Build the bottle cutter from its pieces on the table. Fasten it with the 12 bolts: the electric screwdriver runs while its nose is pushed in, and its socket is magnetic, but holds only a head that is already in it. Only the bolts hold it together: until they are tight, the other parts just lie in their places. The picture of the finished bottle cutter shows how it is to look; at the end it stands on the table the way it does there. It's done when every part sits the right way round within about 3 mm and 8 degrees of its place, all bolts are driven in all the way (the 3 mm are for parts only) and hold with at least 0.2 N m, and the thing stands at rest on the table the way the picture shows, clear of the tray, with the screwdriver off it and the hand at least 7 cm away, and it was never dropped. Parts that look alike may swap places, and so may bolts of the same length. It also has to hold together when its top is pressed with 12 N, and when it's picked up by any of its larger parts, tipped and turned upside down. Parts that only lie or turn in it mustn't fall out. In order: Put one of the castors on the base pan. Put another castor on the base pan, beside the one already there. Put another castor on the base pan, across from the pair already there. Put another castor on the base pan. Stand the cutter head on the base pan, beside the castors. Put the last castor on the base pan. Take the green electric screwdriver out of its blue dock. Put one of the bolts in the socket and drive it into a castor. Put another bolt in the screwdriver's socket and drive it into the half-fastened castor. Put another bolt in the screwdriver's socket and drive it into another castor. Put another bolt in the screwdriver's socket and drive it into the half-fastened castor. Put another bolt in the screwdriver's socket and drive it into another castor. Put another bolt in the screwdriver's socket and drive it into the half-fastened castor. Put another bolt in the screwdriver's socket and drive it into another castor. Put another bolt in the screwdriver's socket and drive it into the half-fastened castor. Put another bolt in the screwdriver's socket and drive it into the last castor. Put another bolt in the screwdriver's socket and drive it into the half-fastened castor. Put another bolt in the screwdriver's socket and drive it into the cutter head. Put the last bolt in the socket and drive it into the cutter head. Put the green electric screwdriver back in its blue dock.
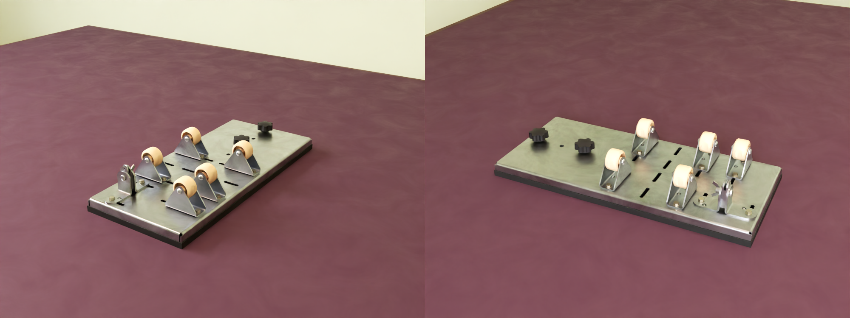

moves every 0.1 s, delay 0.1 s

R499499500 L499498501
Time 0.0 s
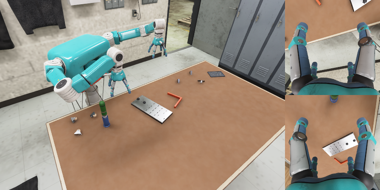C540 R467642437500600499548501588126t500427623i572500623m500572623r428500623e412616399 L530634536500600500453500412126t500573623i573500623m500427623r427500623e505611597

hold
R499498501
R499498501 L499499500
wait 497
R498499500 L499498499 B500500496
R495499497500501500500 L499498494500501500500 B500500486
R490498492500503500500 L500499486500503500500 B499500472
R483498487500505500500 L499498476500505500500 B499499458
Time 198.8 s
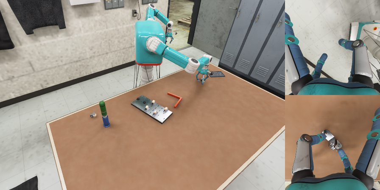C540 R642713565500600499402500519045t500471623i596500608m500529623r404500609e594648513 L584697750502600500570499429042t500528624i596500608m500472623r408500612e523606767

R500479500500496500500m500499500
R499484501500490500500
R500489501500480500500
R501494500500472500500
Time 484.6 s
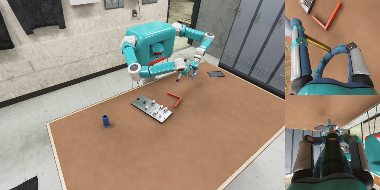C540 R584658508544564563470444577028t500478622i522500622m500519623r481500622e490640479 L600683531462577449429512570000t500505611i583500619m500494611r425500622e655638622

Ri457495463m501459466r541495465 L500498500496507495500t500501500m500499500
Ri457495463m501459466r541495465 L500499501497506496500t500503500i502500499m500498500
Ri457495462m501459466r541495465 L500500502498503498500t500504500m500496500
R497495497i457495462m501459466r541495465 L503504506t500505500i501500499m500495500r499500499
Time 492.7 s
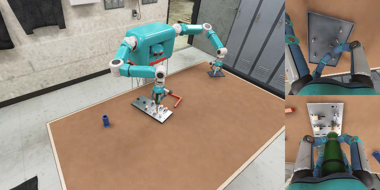C540 R528680455497600498400497494028t500479622i522500622m500520623r481500622e461631476 L686713598500600499411500545010t500511611i596500608m500488611r403500608e657629657

R499505501i457495462m501459465r540495465
Ri457495463m501459466r540495466
R498506501i457495463m501459466r540495465
Ri457495463m501459466r540495466
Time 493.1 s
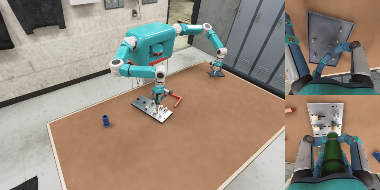C540 R528680455497600498400497494028t500479622i522500622m500520623r481500622e461631476 L686713598500600499411500545010t500511611i596500608m500488611r403500608e657629657

Ri457495463m501459466r540495466
R499505500i457495463m501459466r540495466
Ri457495463m501459466r540495466
R499506501i457495462m501459465r540495465
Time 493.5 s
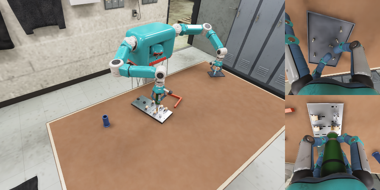C540 R528680455498600499400497494028t500479622i522500622m500520623r481500622e460631476 L686713598500600499411500545010t500511611i596500608m500488611r403500608e657629657

Ri457495462m501459465r540495465
Ri457495463m501459466r540495466
Ri457495463m501459466r540495466
Ri457495463m501459466r540495466
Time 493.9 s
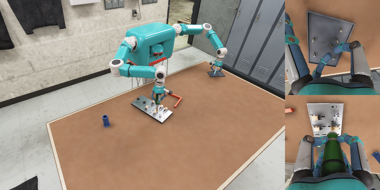C540 R528680455497600498400497494028t500479622i522500622m500520623r481500622e461631476 L686713598500600499411500545010t500511611i596500608m500488611r403500608e657629657

Ri457495463m501459466r540495466
R498506501i457495463m501459466r540495466
Ri457495463m501459466r540495466
Ri457495463m501459466r540495466
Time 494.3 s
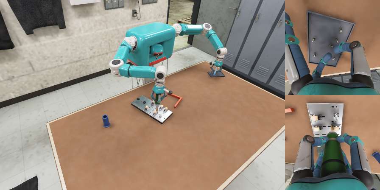C540 R528680455498600498400497494028t500479622i522500622m500520623r481500622e461631476 L686713598500600499411500545010t500511611i596500608m500488611r403500608e657629657

Ri457495463m501459466r540495466
Ri457495463m501459466r540495466
Ri457495463m501459466r540495466
R499506501i457495463m501459466r540495466
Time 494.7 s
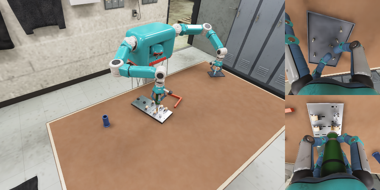C540 R528680455498600498400497494028t500479622i522500622m500520623r481500622e460631476 L686713598500600499411500545010t500511611i596500608m500488611r403500608e657629657

Ri457495463m501459466r540495466
Ri457495463m501459466r540495466
Ri457495463m501459466r540495466
Ri457495463m501459466r540495466
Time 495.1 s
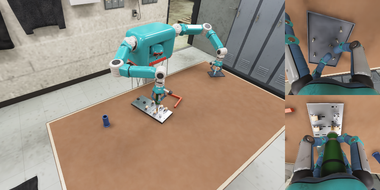C540 R528680455498600498400497494028t500479622i522500622m500520623r481500622e461631476 L686713598500600499411500545010t500511611i596500608m500488611r403500608e657629657

Ri457495463m501459466r540495466
Ri457495463m501459466r540495466
Ri457495463m501459466r540495466
Ri457495463m501459466r540495466
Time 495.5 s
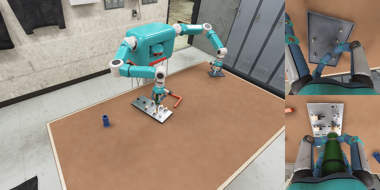C540 R528681455497600498400497493028t500479622i522500622m500520623r481500622e461631476 L686713598500600499411500545010t500511611i596500608m500488611r403500608e657629657

Ri457495463m501459466r540495466
Ri457495463m501459466r540495466
Ri457495463m501459466r540495466
Ri457495463m501459466r540495466
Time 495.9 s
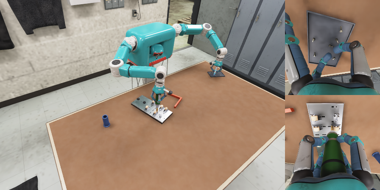C540 R528681455497600498400497494028t500479622i522500622m500520623r481500622e461631476 L686713598500600499411500545010t500511611i596500608m500488611r403500608e657629657

Ri457495463m501459466r540495466
Ri457495463m501459466r540495466
Ri457495463m501459466r540495466
Ri457495463m501459466r540495466
Ri457495463m501459466r540495466
Ri457495463m501459466r540495466
Ri457495463m501459466r540495466
Ri457495463m501459466r540495466
Ri457495463m501459466r540495466
Ri457495463m501459466r540495466
Ri457495463m501459466r540495466
Ri457495463m501459466r540495466
Ri457495463m501459466r540495466
Ri457495463m501459466r540495466
Ri457495463m501459466r540495466
Ri457495463m501459466r540495466
Ri457495462m501459465r540495466
Ri457495462m501459465r540495466
Ri457495462m501459465r540495466
Ri457495462m501459465r540495466
Ri457495462m501459465r540495466
Ri457495462m501459465r540495466
Ri457495462m501459465r540495466
Ri457495462m501459465r540495466
Ri457495462m501459465r540495466
Ri457495462m501459465r540495466
Ri457495462m501459465r540495466
Ri457495462m501459465r540495466
Ri457495462m501459465r540495466
Ri457495462m501459465r540495466
Ri457495462m501459465r540495466
Ri457495462m501459465r540495466
Ri457495462m501459465r540495466
Ri457495462m501459465r540495466
Ri457495462m501459465r540495466
Ri457495462m501459465r540495466
Ri457495462m501459465r540495466
R498502501i457495462m501459465r540495466 L500501500501500501500
R498495501i457495462m501459465r540495466 L501506499503501504500
R499486501i457495462m501459465r540495466 L502510499503501505500
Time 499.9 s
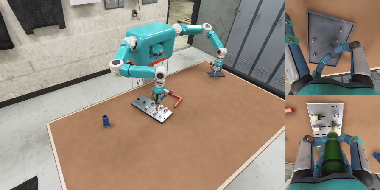C540 R528680455497600499400497494028t500479622i522500622m500520623r481500622e460631476 L686713598499600500411499545010t500511611i596500608m500488611r403500608e657629657

R500478501i457495462m501459465r540495466 L502509499502501503500
R500470500i457495462m501459465r540495466 L500507501501500502500
R499474501i457495462m501459465r540495466 L499505502
R499481501i457495462m501459465r540495466 L500504501
